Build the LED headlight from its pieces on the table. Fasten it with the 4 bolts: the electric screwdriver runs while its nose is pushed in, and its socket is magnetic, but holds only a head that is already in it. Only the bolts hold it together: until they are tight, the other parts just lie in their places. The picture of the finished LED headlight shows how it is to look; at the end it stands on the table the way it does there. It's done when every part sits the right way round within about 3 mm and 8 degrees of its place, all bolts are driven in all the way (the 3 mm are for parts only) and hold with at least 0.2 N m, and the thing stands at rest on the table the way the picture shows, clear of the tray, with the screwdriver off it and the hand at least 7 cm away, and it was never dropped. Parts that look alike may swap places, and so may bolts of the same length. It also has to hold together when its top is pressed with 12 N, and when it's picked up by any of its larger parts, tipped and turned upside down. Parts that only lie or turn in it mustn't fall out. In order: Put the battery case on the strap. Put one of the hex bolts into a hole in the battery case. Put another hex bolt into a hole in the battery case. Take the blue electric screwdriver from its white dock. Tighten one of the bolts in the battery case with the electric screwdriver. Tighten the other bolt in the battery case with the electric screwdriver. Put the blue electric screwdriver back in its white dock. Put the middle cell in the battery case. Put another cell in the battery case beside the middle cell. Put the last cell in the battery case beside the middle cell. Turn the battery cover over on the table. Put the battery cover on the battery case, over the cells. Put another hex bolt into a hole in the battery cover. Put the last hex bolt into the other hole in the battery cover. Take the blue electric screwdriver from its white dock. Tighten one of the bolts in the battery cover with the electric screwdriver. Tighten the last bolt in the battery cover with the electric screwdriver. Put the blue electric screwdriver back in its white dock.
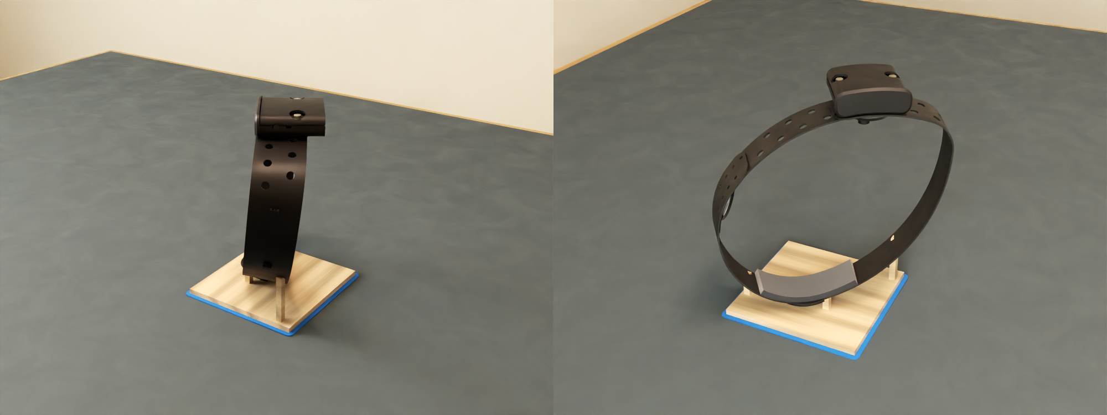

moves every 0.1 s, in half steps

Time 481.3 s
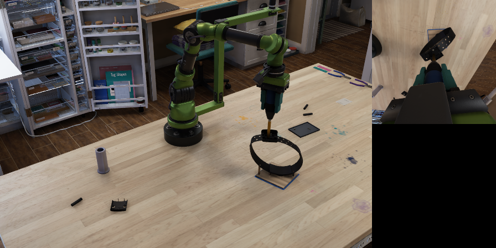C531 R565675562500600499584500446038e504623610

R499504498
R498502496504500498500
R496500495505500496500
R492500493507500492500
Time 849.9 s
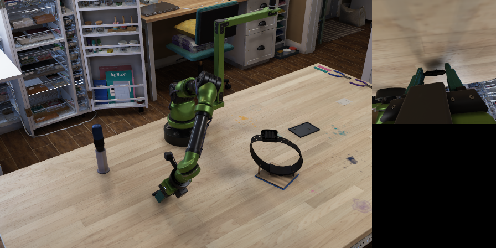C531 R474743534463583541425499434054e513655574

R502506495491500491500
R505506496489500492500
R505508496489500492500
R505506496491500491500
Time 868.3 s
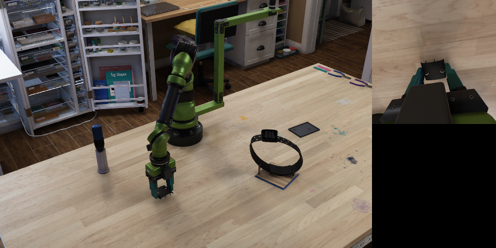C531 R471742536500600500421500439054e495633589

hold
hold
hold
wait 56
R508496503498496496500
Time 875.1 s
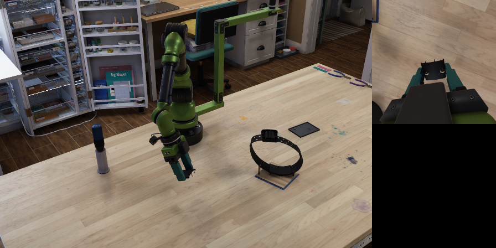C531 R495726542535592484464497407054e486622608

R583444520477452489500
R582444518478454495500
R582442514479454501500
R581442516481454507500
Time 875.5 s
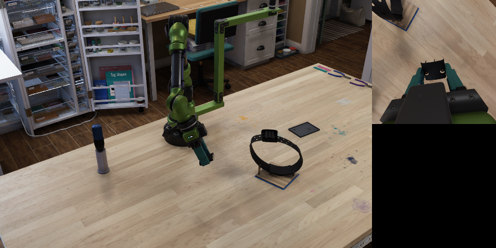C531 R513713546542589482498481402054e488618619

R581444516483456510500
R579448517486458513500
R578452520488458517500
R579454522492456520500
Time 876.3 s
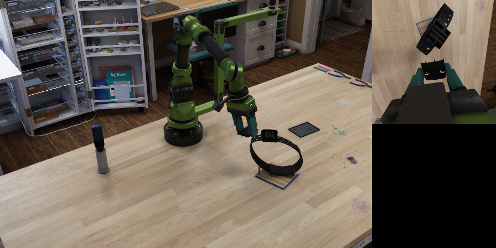C531 R548693557522597495566481427054e494617624

R574478533503448525500
R566488531505448524500
R558498528506446522500
R546508522506448517500
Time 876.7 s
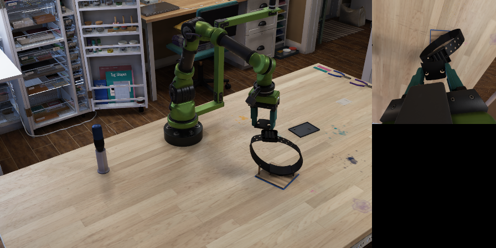C531 R562691563504600504592498460054e502621614

R536514516505454511500
R527516509503462507500
R516516506502470504500
R508512503501480502500
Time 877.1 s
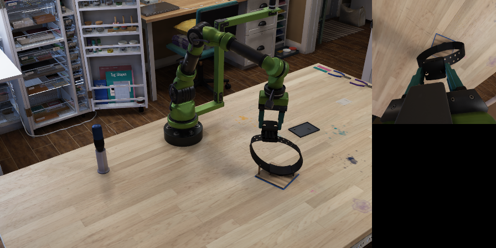C531 R567695565498600506599503486054e507624609

hold
hold
hold
R500500500
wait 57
R499500498
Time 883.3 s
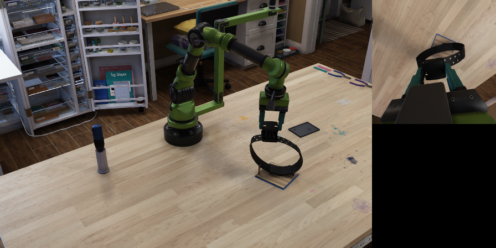C531 R567695565497600506599503487054e508624609

R499502489
R498506481
R497510484
R498512487
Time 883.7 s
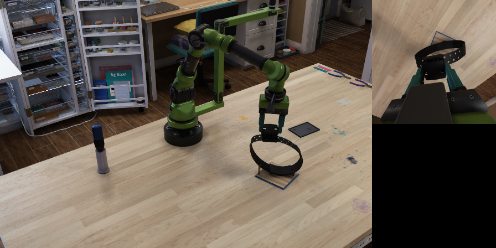C531 R566697562497600506599503487054e508625607

R499512494
R499510498
R500508500
R501506502
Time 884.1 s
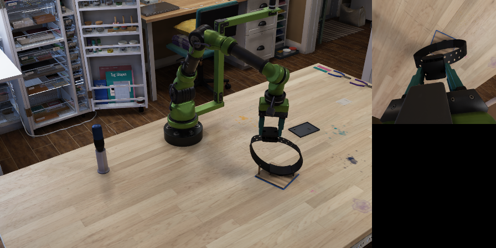C531 R566699561497600506599503487054e509626606

hold
R502500504
hold
hold
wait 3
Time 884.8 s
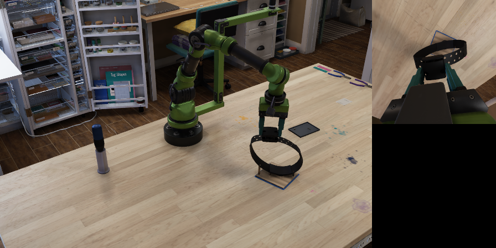C531 R567699562497600506599503487054e509625606

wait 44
R498502501
hold
R501504502
hold
R501506502
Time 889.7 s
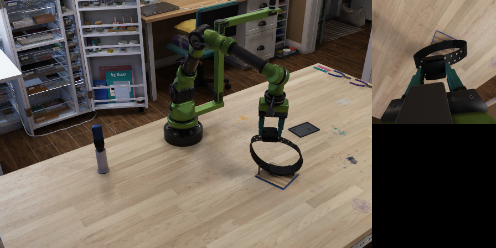C531 R566699562497600506599503487054e509625606

hold
R501508502
hold
R501510502
R501512502
hold
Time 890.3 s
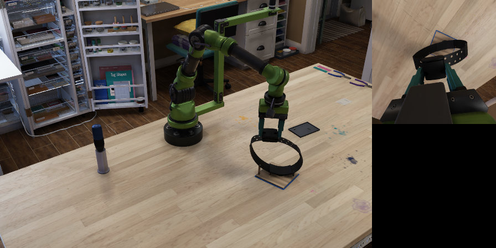C531 R566701562497600506599503487054e509626606

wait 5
R501502502
R501504502500500500510
hold
hold
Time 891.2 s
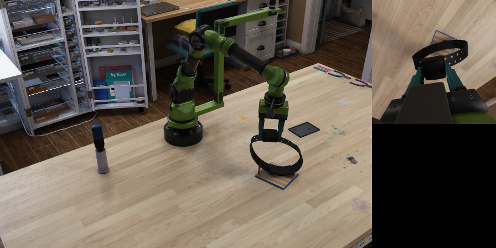C531 R566701562497600505599503487054e509626606

hold
R500502500
hold
hold
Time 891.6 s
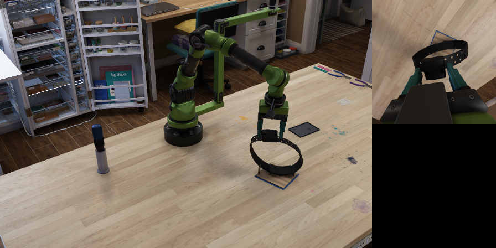C531 R567701562497600506599503487064e509626606

hold
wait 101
R500496500
R501486502
R504474505499498498460
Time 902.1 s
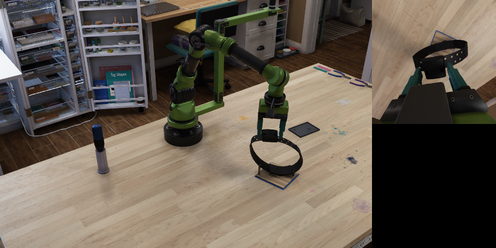C531 R567700562497600506599503487064e509626606

R512464512500492496460
R521462521502488495460
R535466536503482492460
R548476548502476490469
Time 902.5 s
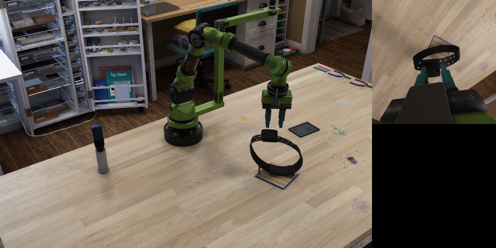C531 R570693565500600506600500494034e508624609

R560496560504474489500
R565512566506476488500
R566524568506478490500
R564530569506480490500
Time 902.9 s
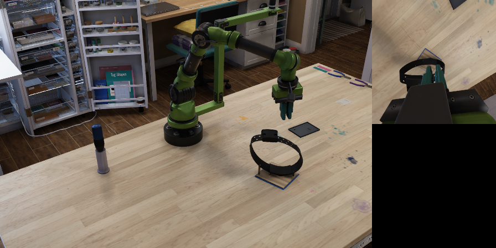C531 R585694581507599511599491515011e512625609

R559536567505482491500
R553542568504482494500
R553546568504482494500
R551548569502482495500
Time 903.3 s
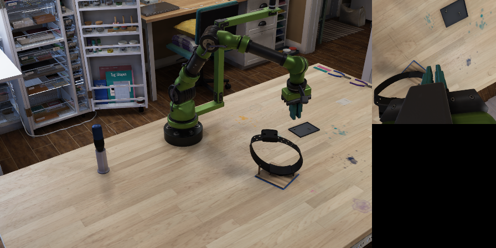C531 R597703596511598515595486528011e519628608

R547548571500482496500
R545548570498480496500
R541550567496480497500
R539552568497480499500
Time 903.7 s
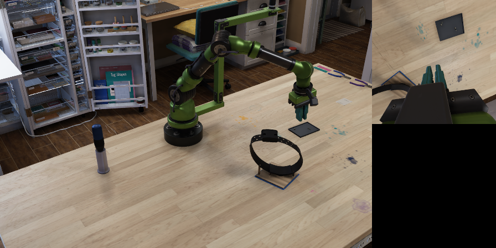C531 R607714611510598516589484542011e528633609

R536554569496480500500
R535554572494480501500
R533556573491478500500
R530558572492476502500
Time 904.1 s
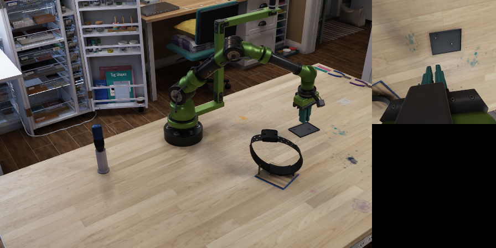C531 R614724625507599513583487554011e539640613

R528556568490474503500
R527554565488476503500
R523550558488478503500
R521544548489480505500
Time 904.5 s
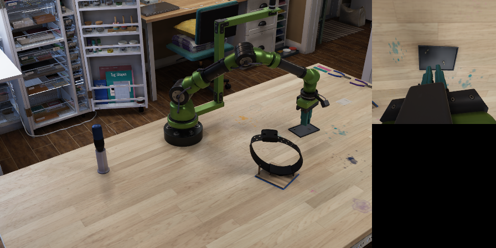C531 R621738641502600505570495571011e550649621

R516534539491482504500
R511522528495488503500
R505510515496494502500
hold
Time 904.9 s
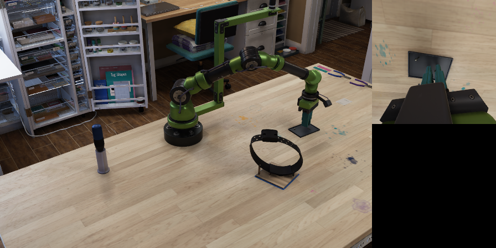C531 R623743647499600500563500578011e555655627

hold
hold
hold
R500500500
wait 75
R500502500
R502504499
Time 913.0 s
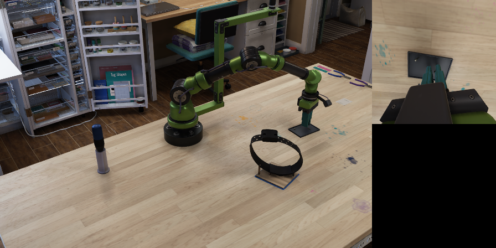C531 R623743647499600500563501578011e555655627

R502506499
R502508499502500499500
R501508497
R501510497
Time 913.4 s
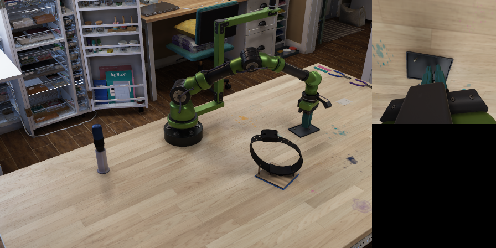C531 R624745647500600501563500578011e556656626

R502508499
R500508500
R500506500
R500506500
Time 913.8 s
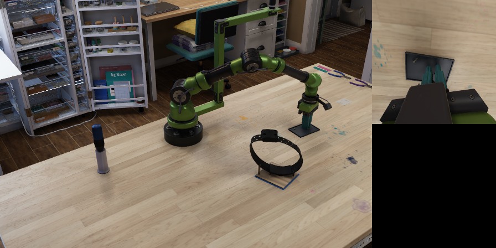C531 R624747647500600501563500578011e556657626

R500504500
R500504500
R500504500
hold
R500506500
hold
R500500500
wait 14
R500500500500500500489
hold
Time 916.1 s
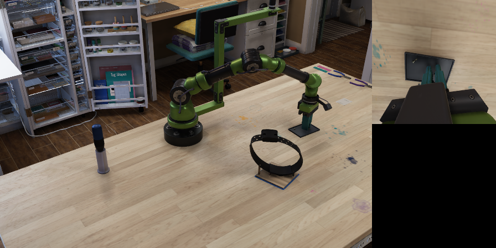C531 R624747647500600501563500578011e556657626

hold
hold
hold
R500494500
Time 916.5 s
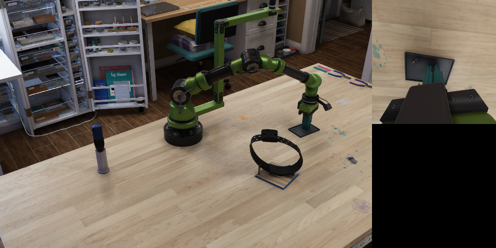C531 R624747647500600501563500578006e556657626

R500484500
R500478500
R501480502
R501486502
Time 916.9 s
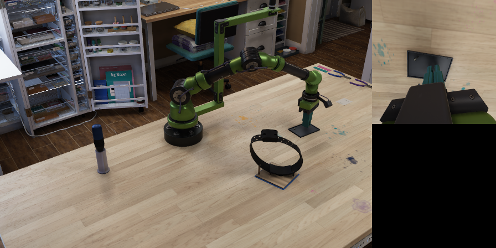C531 R624743647500600501563500578006e555655626

hold
hold
hold
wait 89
R497494490504506494500
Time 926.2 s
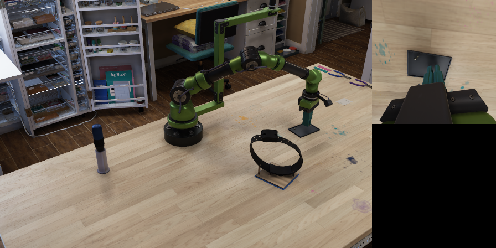C531 R624743647500600501563499577006e555655626

R495486476506514486500
R493476461512520479500
R487468451517526474500
R482458440522528472500
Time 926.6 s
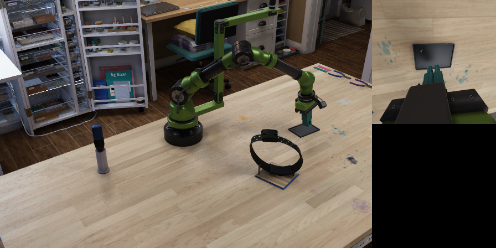C531 R622737637518598510574480564006e546645618

R480452434526530470500
R478444431526528472500
R475438430526524476500
R472438432528520480500
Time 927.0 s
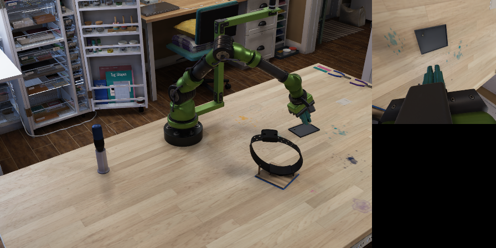C531 R616724622541589522578454542006e528635604

R469440435529518482500
R467440436529514486500
R464438435531510490500
R460438435532508493500
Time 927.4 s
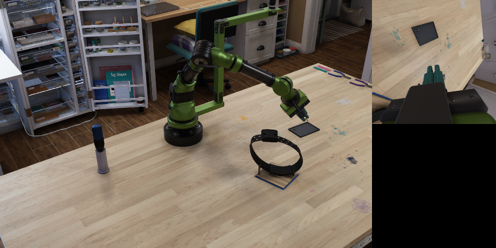C531 R609710608552577536576439522006e509635591

R457438434534508497500
R454438438536506501500
R450440442538504504500
R445444442539502508500
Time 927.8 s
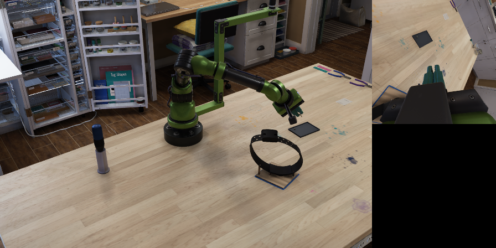C531 R598697595554565553577436501006e495639582

R442446439543502511500
R439452438545504514500
R437460439546504518500
R435472438551504522500
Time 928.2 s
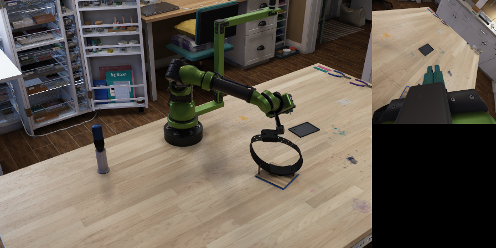C531 R585686582550549571582448479006e488645577

R433482439552508526500
R435492443551512529500
R437500444550514531500
R443508450543514530500
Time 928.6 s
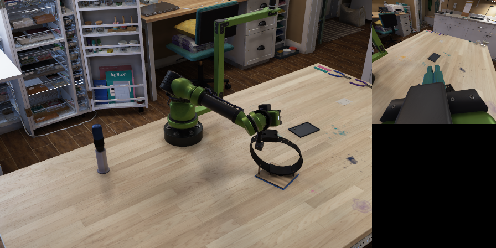C531 R570684569549530582587478456006e484653571

R448514456537514527500
R459516466528512522500
R471514476521510516500
R486510489511506510500
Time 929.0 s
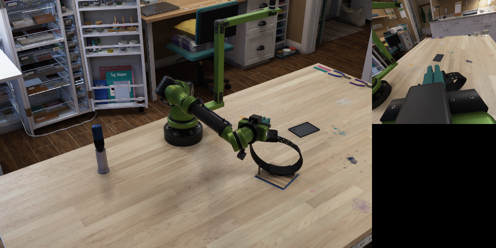C531 R562687562553521582584501446006e479657569

hold
R500502500
R500500500
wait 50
R500502500
